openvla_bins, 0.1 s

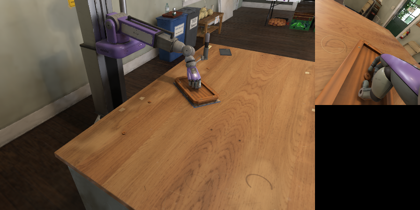R 244 -108 1309, 9 78 61, 19 59 -78, 14, tips 17 25 104, 17 70 106, 6 36 87, -9 31 78, -19 32 70. Base. Camera 698, -2 -82 -58

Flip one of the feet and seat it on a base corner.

127 129 129 128 128 128 38 128 128 128 128 128 128 128 128 128 128 128 128 128 128 128 128 128 128
